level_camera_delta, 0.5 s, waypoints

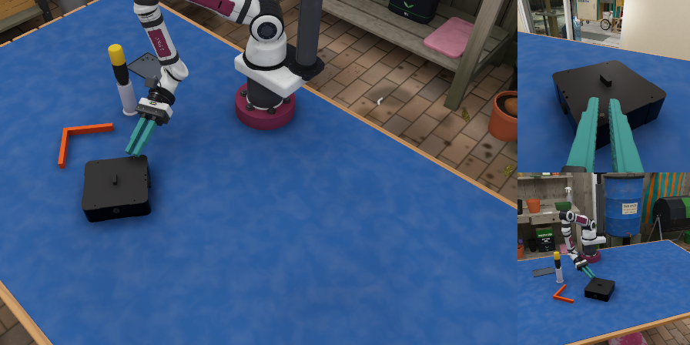R -311 888 817, -36 29 -89, -92 5 39, 12. Camera 961, 0 77 64, 100 0 0

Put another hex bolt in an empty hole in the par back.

R469323549517480493504
